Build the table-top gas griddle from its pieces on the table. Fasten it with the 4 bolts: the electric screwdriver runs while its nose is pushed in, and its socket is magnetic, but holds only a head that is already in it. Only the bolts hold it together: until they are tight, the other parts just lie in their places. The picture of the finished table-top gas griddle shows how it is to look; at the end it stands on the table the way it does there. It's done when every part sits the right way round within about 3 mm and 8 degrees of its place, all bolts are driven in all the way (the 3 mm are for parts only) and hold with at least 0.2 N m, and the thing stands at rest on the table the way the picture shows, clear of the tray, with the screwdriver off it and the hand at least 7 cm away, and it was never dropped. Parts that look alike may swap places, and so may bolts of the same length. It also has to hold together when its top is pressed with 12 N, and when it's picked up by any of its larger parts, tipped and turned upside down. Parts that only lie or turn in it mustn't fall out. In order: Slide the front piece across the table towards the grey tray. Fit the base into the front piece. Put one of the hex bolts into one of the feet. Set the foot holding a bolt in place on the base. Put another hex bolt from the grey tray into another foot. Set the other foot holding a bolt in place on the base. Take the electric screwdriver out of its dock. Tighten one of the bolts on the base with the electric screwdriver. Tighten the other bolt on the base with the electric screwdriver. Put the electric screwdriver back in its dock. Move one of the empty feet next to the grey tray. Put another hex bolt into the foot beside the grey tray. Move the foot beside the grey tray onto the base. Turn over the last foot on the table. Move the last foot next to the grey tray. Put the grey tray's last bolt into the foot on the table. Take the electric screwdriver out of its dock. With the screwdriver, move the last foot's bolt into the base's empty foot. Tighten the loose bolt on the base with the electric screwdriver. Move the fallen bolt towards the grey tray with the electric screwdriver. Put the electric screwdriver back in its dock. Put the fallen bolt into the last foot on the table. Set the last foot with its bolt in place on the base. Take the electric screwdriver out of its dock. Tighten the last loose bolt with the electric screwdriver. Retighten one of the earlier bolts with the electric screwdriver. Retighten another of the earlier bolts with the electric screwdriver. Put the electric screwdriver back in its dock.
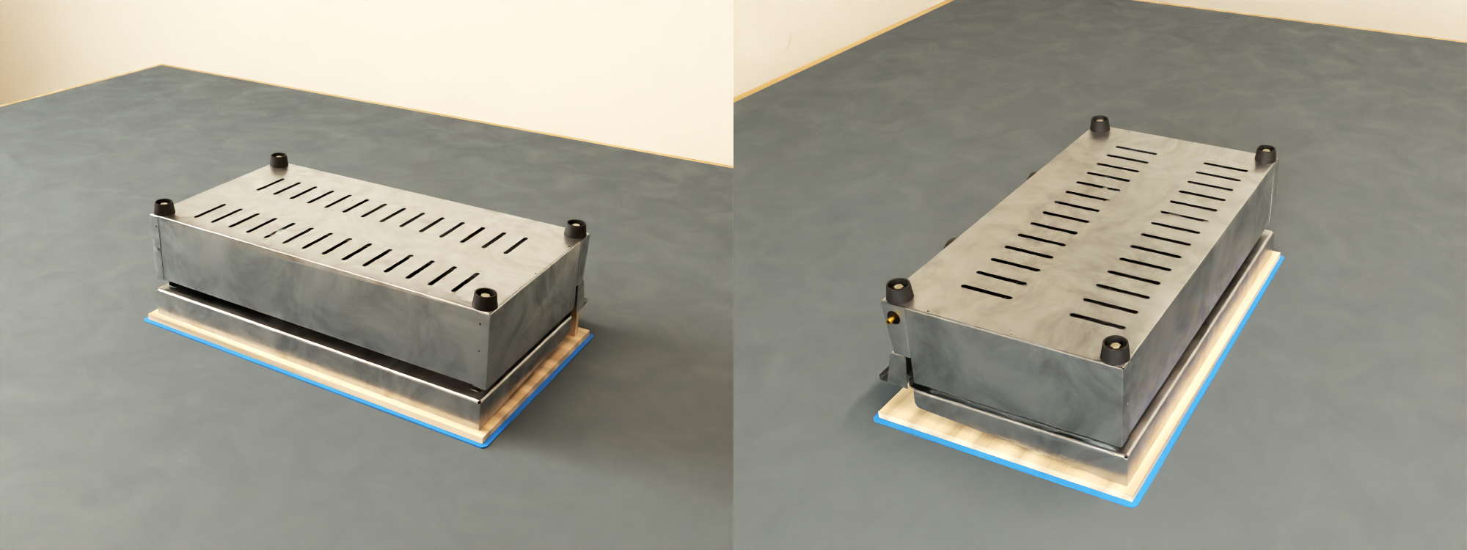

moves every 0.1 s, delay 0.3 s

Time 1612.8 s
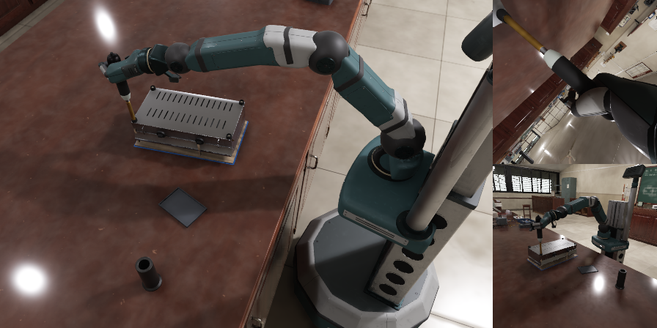C551 R405666478432515572429512430000t535562604i520535571m506534570e547638447

R500504501i502511484
R500505501
hold
hold
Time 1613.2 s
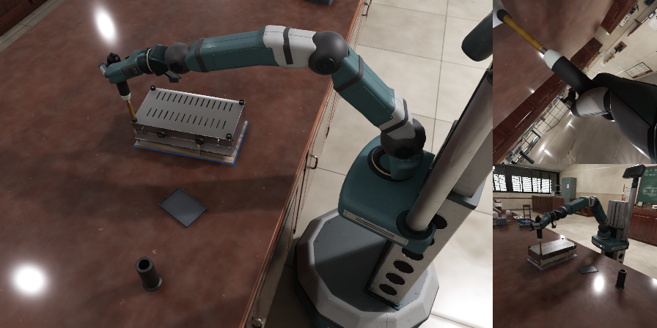C551 R405666478432515572429512430000t535562604i519535571m505534570e546638447

R499504501
hold
R500505504
hold
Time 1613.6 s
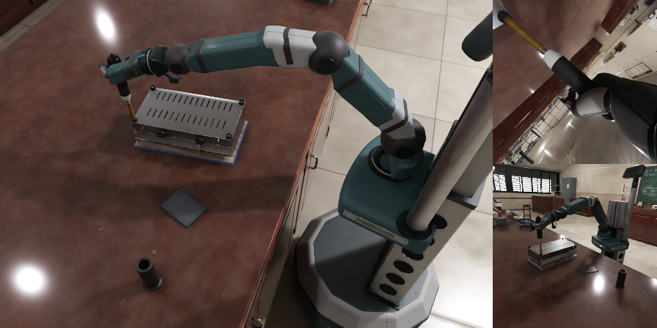C551 R405667477432515571430512430000t535562604i519535572m505534571e546638447

hold
hold
R499505502
hold
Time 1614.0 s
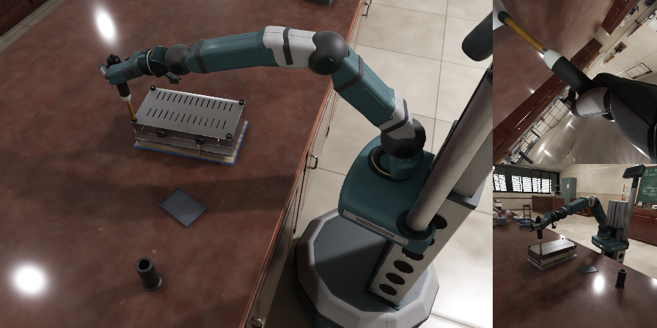C551 R405667477432515572430513430000t535562604i519535571m505534570e546638447

hold
R500505502
hold
hold
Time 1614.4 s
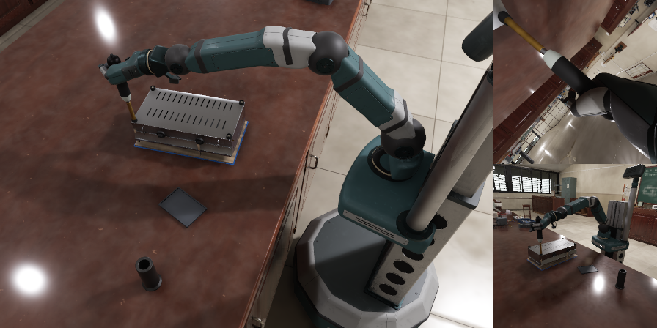C551 R405667478432515572429512430000t535562604i519535571m505534570e546638447

hold
R499505501
Ri503511484
hold
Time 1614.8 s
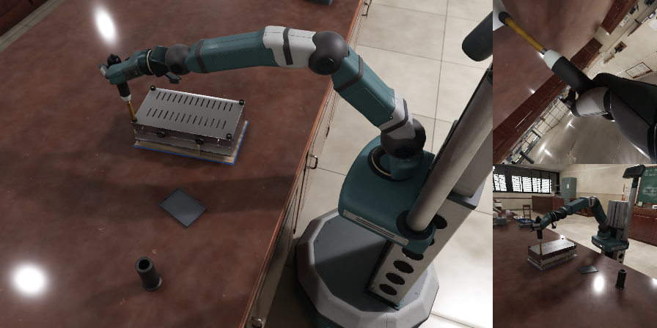C551 R405667478432515572429512430000t535562604i519535571m505534570e546638447

hold
hold
Ri502511484
hold
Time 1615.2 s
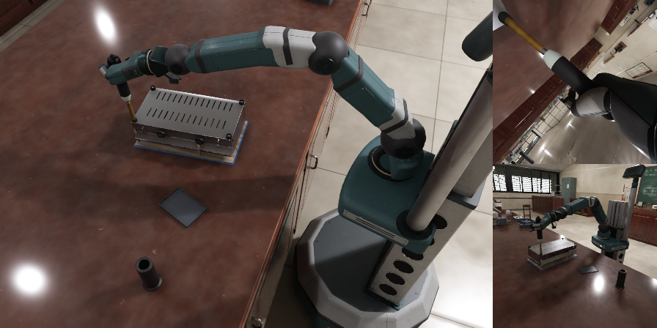C551 R405667478432515572429512430000t535561604i520535571m505534570e546638447

hold
hold
hold
hold
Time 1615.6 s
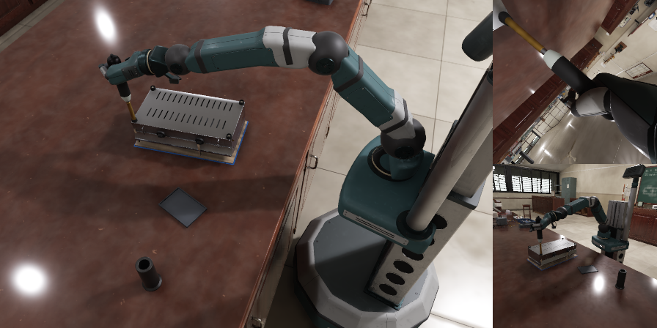C551 R405667478432515572429512430000t535562604i520535571m505534570e546638447

R500503501
R501500501
R501494501
R501487501
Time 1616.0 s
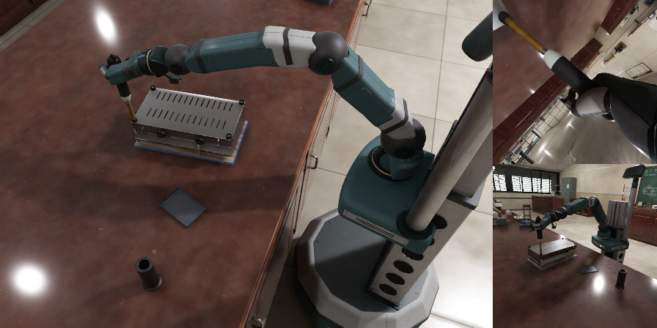C551 R405667478432515572429512430000t535562604i520535571m505534570e546638447

R501481501
R503477500
R501485500m500510486
R500493500
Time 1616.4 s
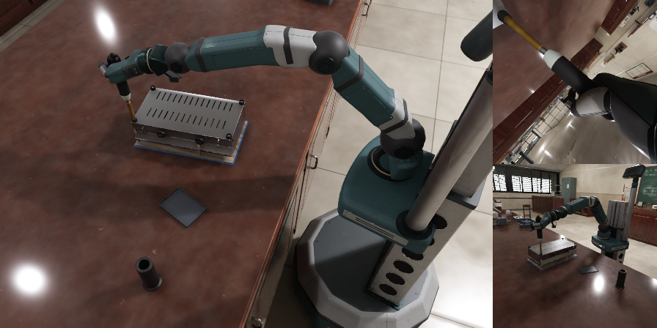C551 R405664478432514572429513430000t535562604i520535571m506534570e547637447

hold
hold
Ri501511484
hold
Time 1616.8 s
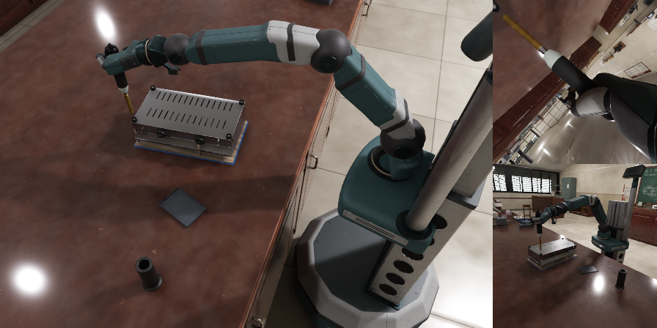C551 R405659478432514572429512430000t535562604i520535571m506534570e548637447

hold
hold
hold
hold
hold
hold
hold
Ri502511484
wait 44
Rm500510487
hold
hold
hold
hold
hold
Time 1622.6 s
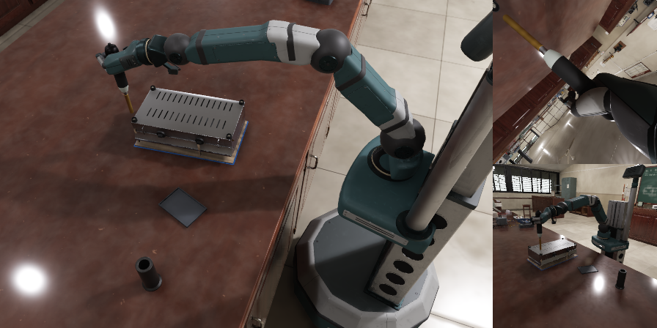C551 R405659478432514572429512430000t535562604i520535571m505534571e548637447

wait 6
Rm500509486
R501499497
R503499487499498499500
R505498475499497499500
R508497463500495500500
R510497455500494500500
R510497449499493500500i502511483
R509497446499492499500
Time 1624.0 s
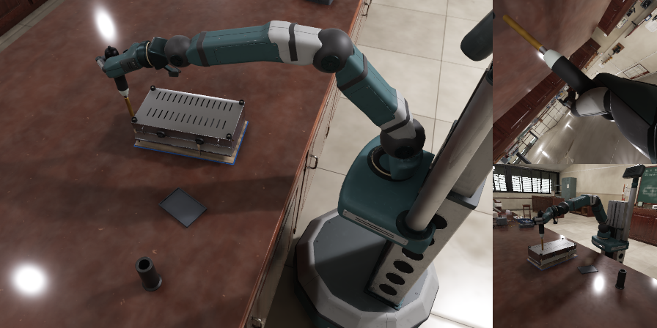C551 R407658469429514569432512427000t535562604i520535571m505534571e551634444

R509498446499492499500
R510498447500492500500
R510498447500492500500
R510498446499492499500
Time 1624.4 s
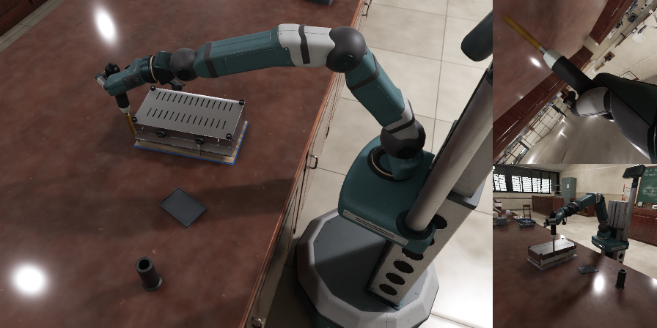C551 R410658450423514562439512421000t535562604i520535571m505534571e556630438

R510500446499492499500
R509499446499492500500
R509499445500491500500
R509499445500491499500i502511484
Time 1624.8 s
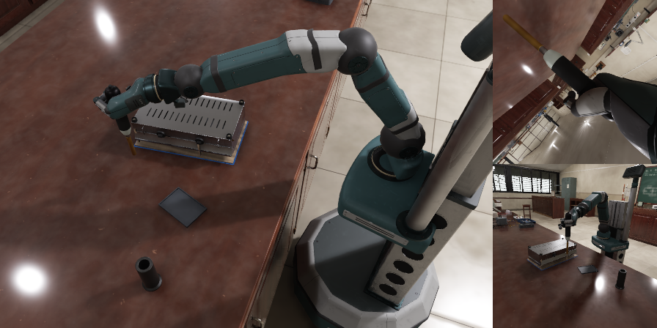C551 R414657425415514551450512414000t535562604i520535571m505534570e559628433

R510498445499491499500
R511498445499491500500
R511498445500491500500
R510498445500491499500
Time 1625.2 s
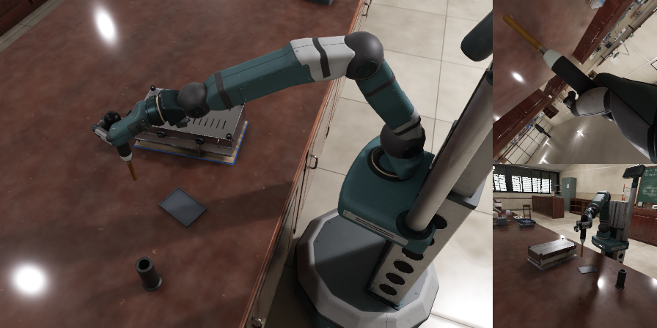C551 R418657403410514541460512409000t535562604i520535571m505534570e561627427

R511498445499492499500
R512499446499492500500
R513499446499492500500
R513500448500492500500
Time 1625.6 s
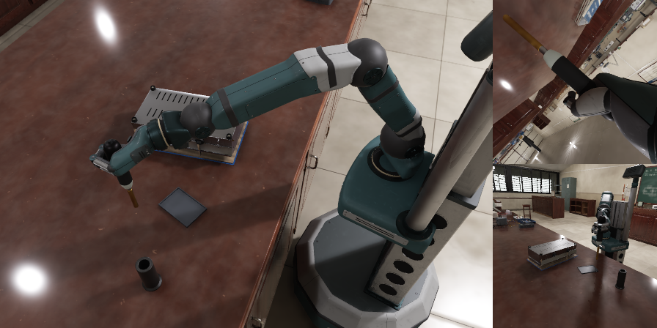C551 R421657384406514532470512405000t535562604i520535571m505534570e561628422

R511501451500493500500
R509503459500494499500
R505510475500496499500i501511484
R503514490
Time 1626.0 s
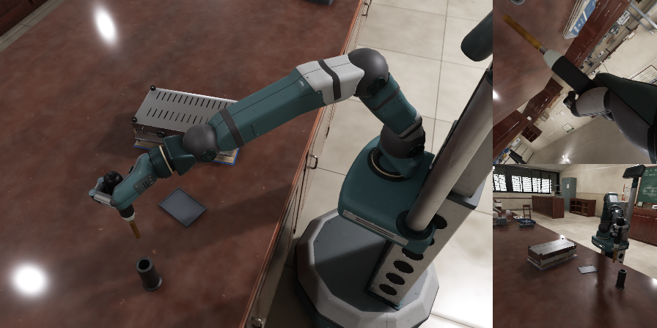C551 R426657360403513520482511402000t535562604i520535571m505534570e560630416

R502510497
hold
hold
Ri502511484
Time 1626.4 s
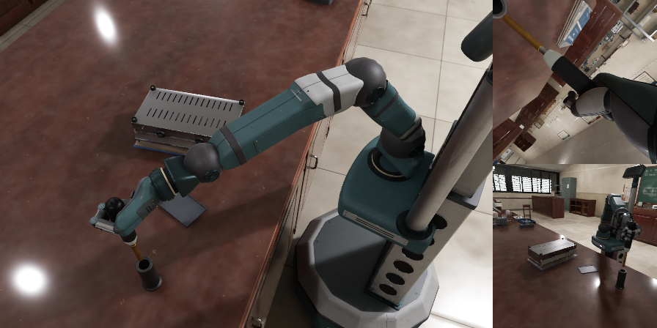C551 R427662353402513517485512402000t535562604i519535571m505534570e559632413

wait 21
Rm501510486
hold
hold
hold
hold
hold
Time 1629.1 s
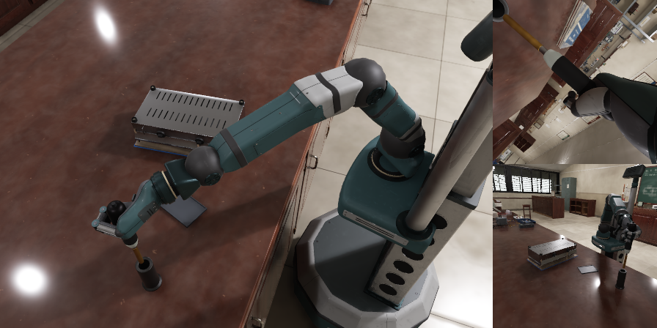C551 R427662353402513516485512402000t535562604i520535571m505534570e559632413

hold
Rm500510486
hold
hold
hold
hold
hold
hold
Rm499510486
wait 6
Rm500510486
hold
hold
Rm501510486
R501500500
R502505501
R503511501
R502517501
R501523501
R500526501
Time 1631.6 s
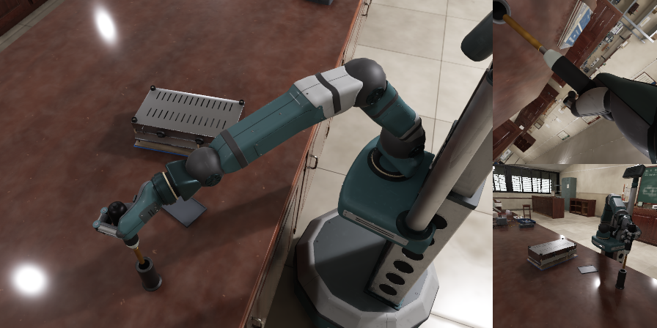C551 R428664353402513516485512402000t535562604i520535571m506534570e559632413

R500526501
R500525500
R500525500
R500523500
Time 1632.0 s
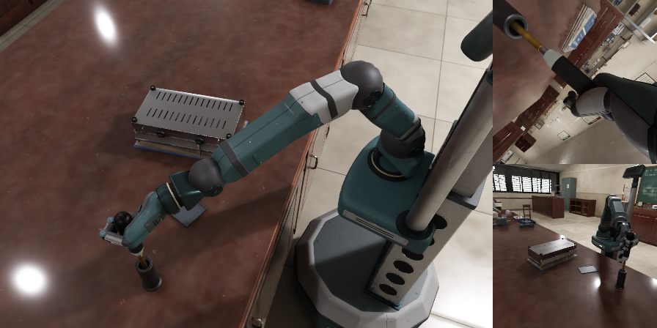C551 R428674354402513517485512402000t535562604i520535571m506534570e557633412

R501518501i502511485m500509486
R501510500
R501503500
hold
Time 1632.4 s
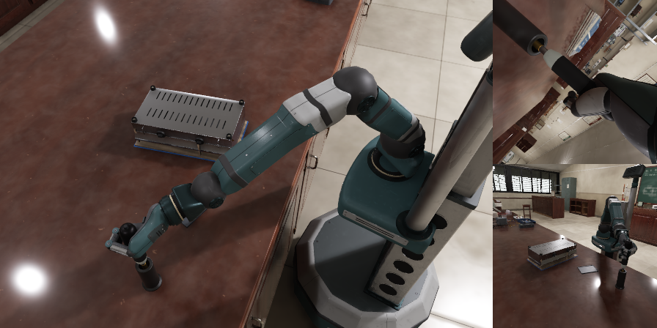C551 R427684354402513517485512402000t535562604i520535571m506534571e555636411

hold
Rm499510486
hold
R501501500
R501503500
R501505500
R501504500
